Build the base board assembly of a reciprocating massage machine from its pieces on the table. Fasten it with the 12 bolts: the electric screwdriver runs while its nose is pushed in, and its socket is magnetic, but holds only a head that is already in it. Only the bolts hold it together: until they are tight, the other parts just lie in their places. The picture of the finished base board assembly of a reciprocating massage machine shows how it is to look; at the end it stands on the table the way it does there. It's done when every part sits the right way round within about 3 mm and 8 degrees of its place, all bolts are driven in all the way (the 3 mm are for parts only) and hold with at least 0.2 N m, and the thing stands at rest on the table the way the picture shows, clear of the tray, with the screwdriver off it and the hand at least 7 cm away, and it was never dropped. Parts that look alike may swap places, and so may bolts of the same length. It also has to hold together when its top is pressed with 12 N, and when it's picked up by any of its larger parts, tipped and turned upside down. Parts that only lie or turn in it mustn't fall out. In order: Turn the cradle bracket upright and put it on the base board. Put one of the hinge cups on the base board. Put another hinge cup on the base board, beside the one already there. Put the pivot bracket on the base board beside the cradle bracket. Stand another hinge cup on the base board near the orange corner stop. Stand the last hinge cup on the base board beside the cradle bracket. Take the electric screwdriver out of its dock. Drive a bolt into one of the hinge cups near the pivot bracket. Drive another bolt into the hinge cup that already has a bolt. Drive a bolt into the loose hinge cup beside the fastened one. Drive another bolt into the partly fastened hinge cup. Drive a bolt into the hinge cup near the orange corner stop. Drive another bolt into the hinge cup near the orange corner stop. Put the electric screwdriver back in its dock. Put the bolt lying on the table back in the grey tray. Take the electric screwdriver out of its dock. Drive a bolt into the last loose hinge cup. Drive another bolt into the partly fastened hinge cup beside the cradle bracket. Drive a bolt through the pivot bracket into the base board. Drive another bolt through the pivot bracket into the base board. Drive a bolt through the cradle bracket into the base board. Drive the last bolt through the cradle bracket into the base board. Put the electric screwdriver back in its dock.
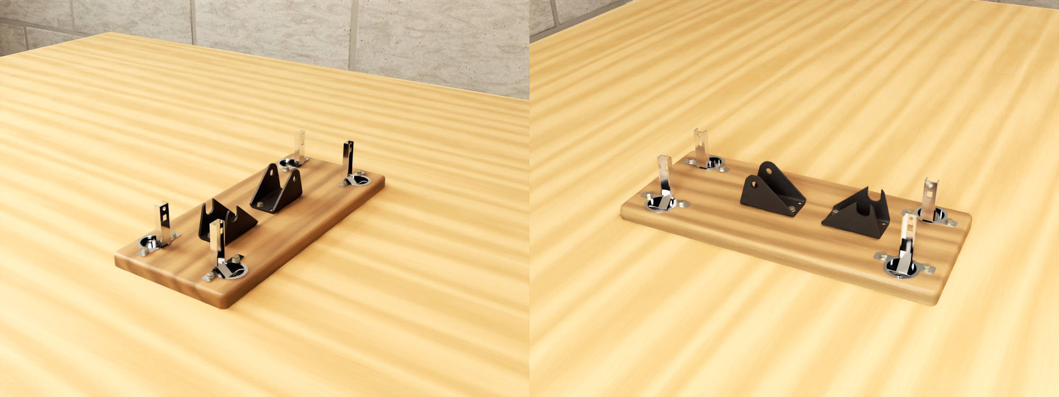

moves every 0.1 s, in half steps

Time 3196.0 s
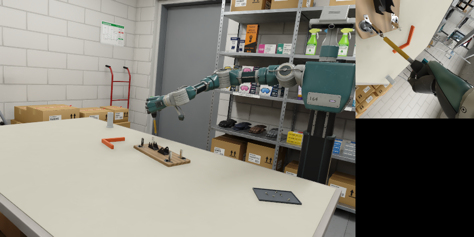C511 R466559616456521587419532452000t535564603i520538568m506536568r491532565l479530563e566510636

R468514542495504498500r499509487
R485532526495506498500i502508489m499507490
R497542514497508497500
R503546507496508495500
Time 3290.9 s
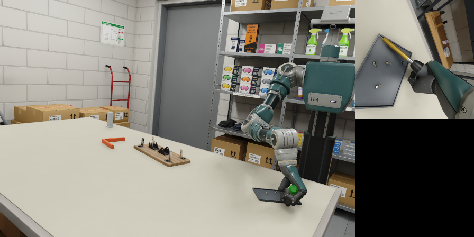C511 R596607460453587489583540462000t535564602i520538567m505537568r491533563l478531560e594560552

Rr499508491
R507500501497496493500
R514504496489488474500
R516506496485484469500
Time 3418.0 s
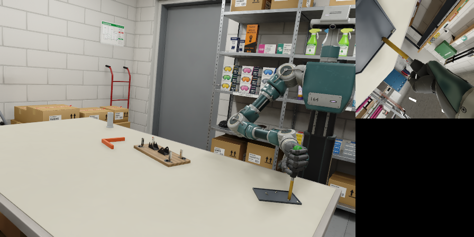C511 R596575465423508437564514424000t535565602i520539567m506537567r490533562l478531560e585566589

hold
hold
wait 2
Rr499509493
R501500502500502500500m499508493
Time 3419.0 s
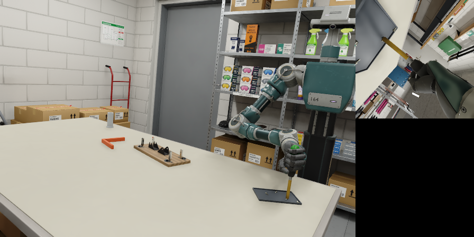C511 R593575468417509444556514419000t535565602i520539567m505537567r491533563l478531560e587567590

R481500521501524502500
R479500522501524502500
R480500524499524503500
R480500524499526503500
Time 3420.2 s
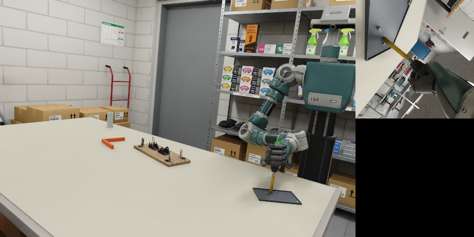C511 R580575484401509493508514401000t535565602i520539567m505537567r491533562l478531560e601576588

R484500524502526504500
R485500526502528504500m500508493
R483500527501528502500
R483502527501528502500
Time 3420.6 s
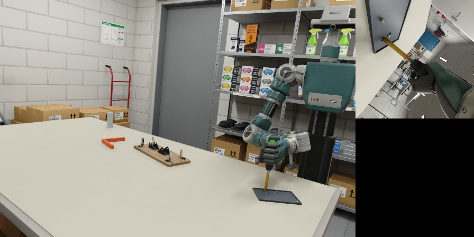C511 R576575491402509515487514402000t535565602i520539567m505537567r490533563l478531560e606578586

R485500526501528502500
R486500523502526504500r499508492
R487500521502520504500
R490500517501514502500
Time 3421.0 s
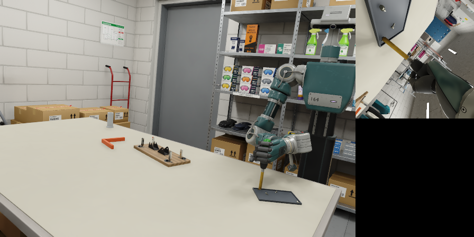C511 R572575497405509531471514405000t535565602i520539567m505537567r490533562l478531560e609579583

R492500512m501508494
R495500509
R496498506
R498498505r500508493
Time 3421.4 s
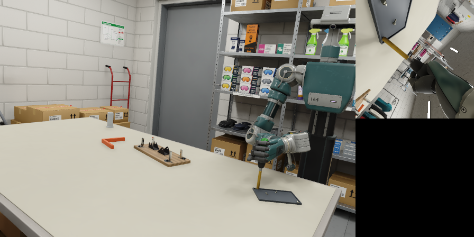C511 R571575498406509532469514406000t535565602i520539567m506537567r490533562l478531560e609579584

R499496503
R501494502502500504500m499507493
R503488501
R507480497502494506500
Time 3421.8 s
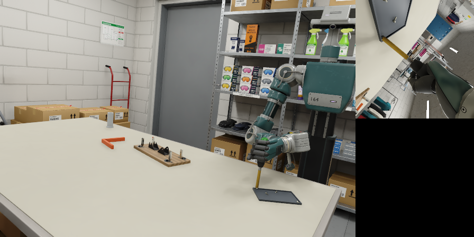C511 R571574498406507532469514406000t535565602i520539567m505537567r491533563l479532560e609578584

R511470491504486509500
R517468484508478514500r499508492
R523474477512470519500
R528482473515464520500e461484521
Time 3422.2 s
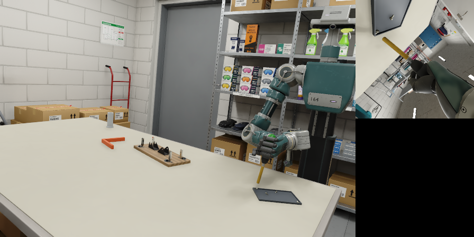C511 R575568494401494514485519403000t535565602i520539567m505537567r491533562l479532560e604577586

R531492471518460521500
R533498471518460523500
R534502468522460521500r498508493
R536504467524460520500
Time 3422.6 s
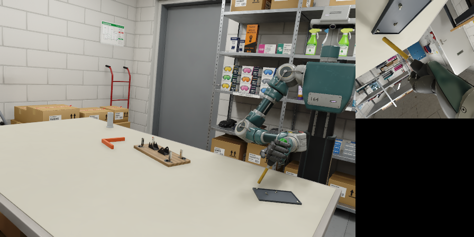C511 R582567485404478482510534406000t535565602i520539567m505537567r491533563l479532560e596573590

R535506470526462520500i500508490
R536510472528464519500
R536512472530464515500
R538518471532464515500
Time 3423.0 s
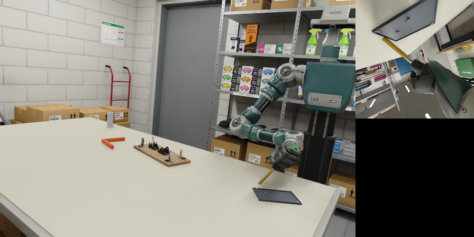C511 R590569478417473452528555421000t535565602i520539567m505537567r490533563l479532560e589569592

R538520471533466516500r499508492e459468485
R536524472535468516500
R535528474539468514500
R536530476540470511500
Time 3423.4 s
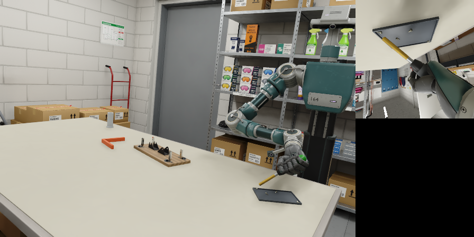C511 R599576471435480427536577447000t535565602i520539567m505537567r490533562l479532560e581562587

R534532479540472511500
R534534479542474512500
R532538482542476512500
R526540485541480511500
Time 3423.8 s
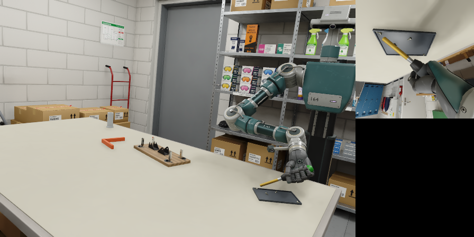C511 R605584467449496414535591476000t535565602i520539567m505537567r490533562l479532560e576556578

R521540489538484508500
R518534492531486506500i501507490r500508493
R511526495521492504500
R506516498512496502500
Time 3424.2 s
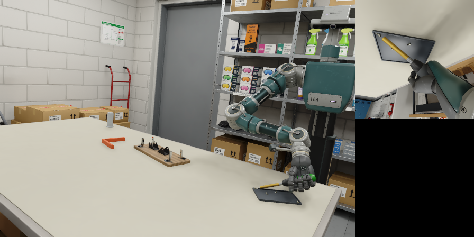C511 R609593465458513410531595500000t535565602i520539567m505537567r491533563l479532560e576552569

hold
hold
R503498501502500499500m500508494
hold
hold
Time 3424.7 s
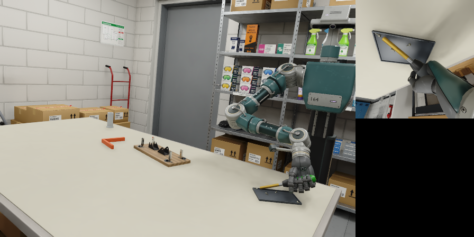C511 R609593465458515410531595502000t535565602i520539567m506537567r490533562l479532560e576552569

Rr499508492
hold
hold
hold
hold
hold
Rm500507493r498508493
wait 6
Rr499508492
hold
hold
Rr500508493
hold
hold
Ri501508491
Rl500508490
hold
hold
hold
hold
Rr499508492l500508489
hold
hold
hold
hold
hold
Rm499508494r498508493
hold
hold
Ri500507490
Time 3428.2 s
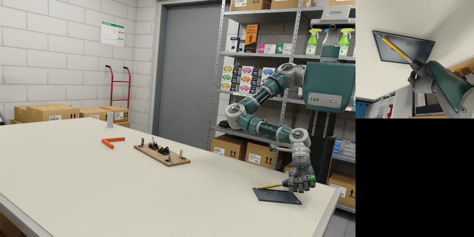C511 R609593465458515410531595502000t535565602i520539567m505537567r490533563l478532560e576552569

Rr499508492
Rm500507493l499508489
hold
hold
hold
Ri501507490
Rr500508492
hold
Rl500508489
hold
hold
hold
hold
hold
hold
Rm500507493
Rr499508492
hold
hold
hold
hold
hold
hold
Rl500508488
Rr498508493
hold
hold
hold
hold
hold
Rr499508493
hold
hold
hold
Rm500508494r500508492
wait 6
Rl499508489
hold
Rr499508493
Rm500507493
Rl500508489
hold
hold
hold
hold
Rr498508493
hold
hold
hold
hold
Ri500508491
Rr499508492
hold
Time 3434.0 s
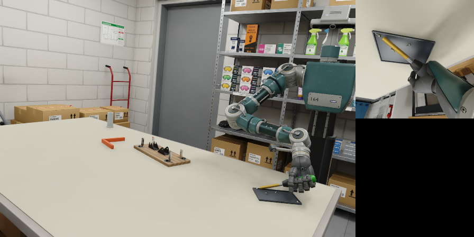C511 R609593465458515410531595502000t535565602i520539567m506537567r490533563l479532560e576552569

hold
hold
Rr500508493
hold
hold
hold
Ri501507490
hold
hold
Rm499508494
Rr499508492
hold
hold
hold
hold
Rm500507493
hold
hold
hold
Rr498508493
hold
hold
hold
hold
hold
Rr499508492
hold
hold
Rr500508493
hold
hold
hold
hold
hold
hold
hold
Rm500508493
hold
Rr499508492
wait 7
Rr498508493
R503500501504498500500
R503506501510496498500
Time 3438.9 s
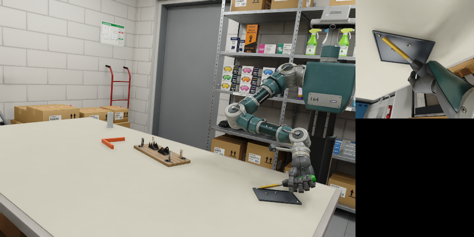C511 R609594465459517410531595504000t535565602i520539567m505537567r490533563l479532560e575551569

R503510501515494494500
R503512501518492492500
R501510502515492494500
R499506503509496496500r499508492
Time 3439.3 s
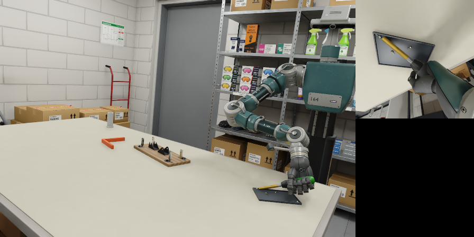C511 R609597465465528411535593515000t535565602i520539566m505537567r490533563l479532560e574548567

R496502502
R496500502
R496500502r500508493
R498500501
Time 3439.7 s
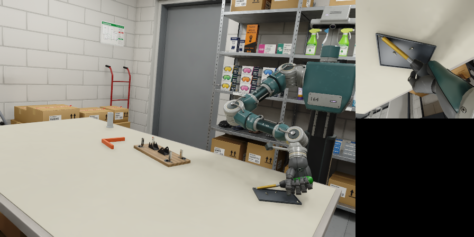C511 R608597465465529411535592516000t535565602i520539566m505537567r491533562l479532560e573547567

R498498501i501508491
R496498502
R499500503504496498500
R503506503517490493500
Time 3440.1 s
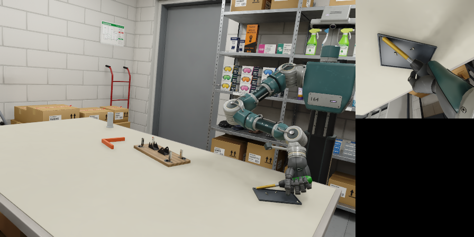C511 R608597465467532411535591520000t535565602i520539567m505537567r491533563l479532560e572547567

R505512502529486486500
R505514502532484484500
R503510503524488490500
R498498501498500501500m500508494
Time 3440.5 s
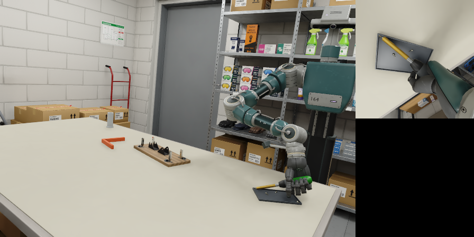C511 R609600465477549416540583538000t535565602i520539567m505537567r491533563l479532560e571541562

R494490501476510510500
R493486503469514513500
R493486503467516514500r499508492
R493486503467516514500
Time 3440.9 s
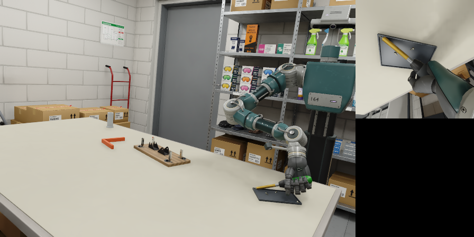C511 R607597465464527411534593514000t535565602i520539567m506537567r491533562l479532560e572546567

R495486504467516514500
R495486504465516515500
R498490505476510510500m500507493
R501500502502498499500
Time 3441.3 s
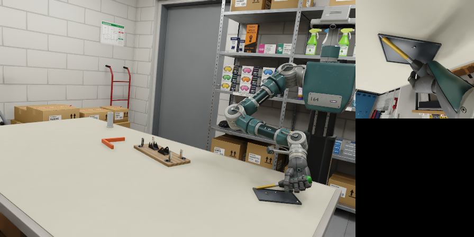C511 R606593466455507411527596494000t535565602i520539567m506537567r491533562l479532560e576553572

R504510498522490491500
R506514498531486487500r498508493
R508514499532484484500
R509512501534484483500i500508490
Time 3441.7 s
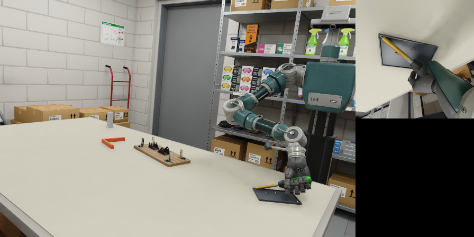C511 R607597465466531411535592519000t535565602i520539567m506537567r490533562l479532560e572547567

R510512502534484483500
R510512502532484484500
R510510504527486486500
R510502502516492491500r499508493
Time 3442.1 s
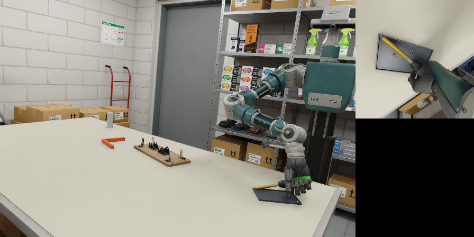C511 R609601466479552417540582541000t535565602i520539566m506537567r490533562l479532560e570540562

R509496501
R510494498
R510492498
R514490496r500508493
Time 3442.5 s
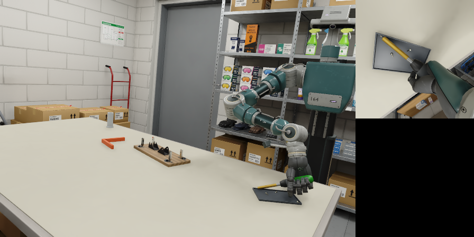C511 R611600466480553418541581542000t535565602i520539566m506537567r490533562l479532560e570539560

R515490494
hold
Rm499508493
hold
hold
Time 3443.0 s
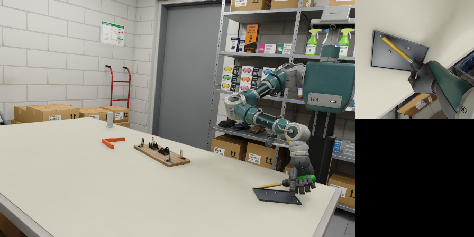C511 R612599465480553417541581542000t535565602i520539566m505537567r491533563l479532560e571539559

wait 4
Rr499508492l499508489
Ri501507490
hold
hold
hold
Rl500508489
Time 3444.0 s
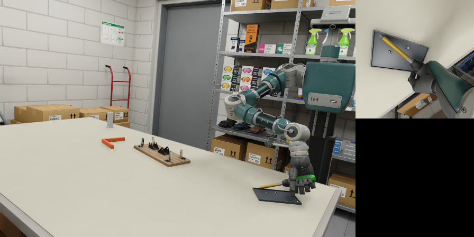C511 R612599465480553417541581542000t535565602i520539566m505537567r491533562l479532560e571539559

hold
Rm500508494
hold
hold
Ri501508491r498508493
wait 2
Rm500507493
hold
Rr499508493
hold
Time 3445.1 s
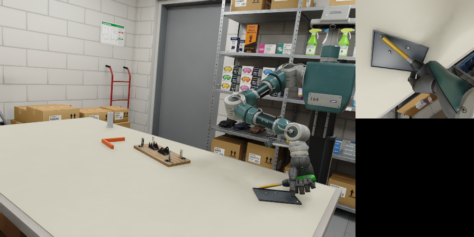C511 R612599465480553417541581542000t535565602i520539567m506537567r490533563l479532560e571539559

hold
hold
hold
Ri500508490
Rr500508493
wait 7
Rr499508492
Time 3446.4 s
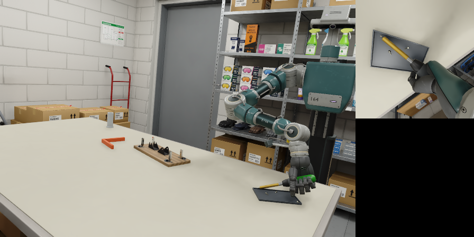C511 R612599465480553417541581542000t535565602i520539567m506537567r491533563l479532560e571539559

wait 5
Rr498508493
Ri501507490
hold
hold
hold
hold
Rr499508493
hold
hold
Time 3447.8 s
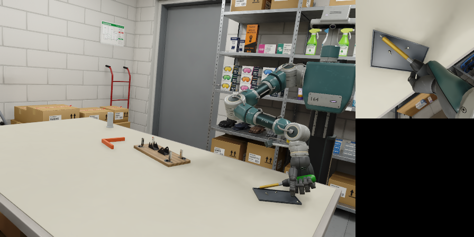C511 R612599465480553417541581542000t535565602i520539566m506537567r490533562l479532560e571539559

hold
hold
Rm499508494r500508493
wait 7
Rm500507493r499508492
hold
hold
Ri500508491
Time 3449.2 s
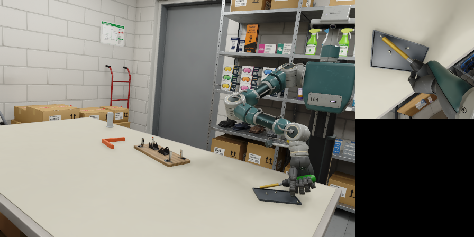C511 R612599465480553417541581542000t535565602i520539567m505537567r491533562l479532560e571539559

hold
hold
Rr498508493
hold
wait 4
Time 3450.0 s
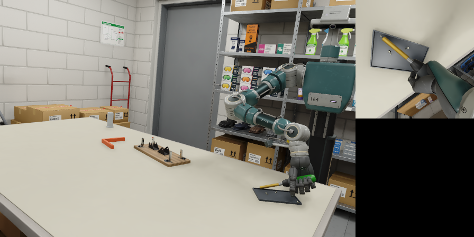C511 R612599465480553417541581542000t535565602i520539567m505537567r490533562l479532560e571539559

Rr499508493
hold
hold
hold
Rr500508493
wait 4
Ri501507490
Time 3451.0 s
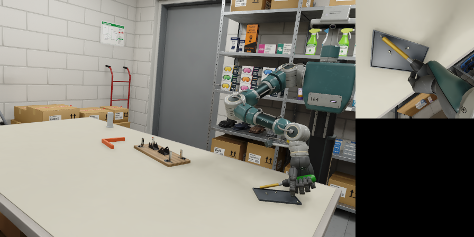C511 R612599465480553417541581542000t535565602i520539567m505537567r491533563l479532560e571539559

hold
hold
hold
Rm500508494r499508492
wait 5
Rr498508493
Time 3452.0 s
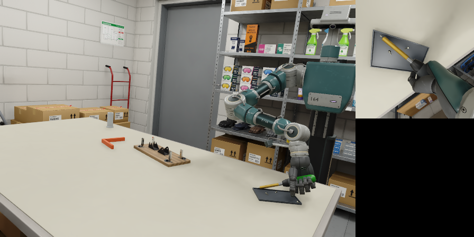C511 R612599465480553417541581542000t535565602i520539566m506537567r491533562l479532560e571539559

hold
hold
hold
Rm500507493
hold
hold
Rr499508493
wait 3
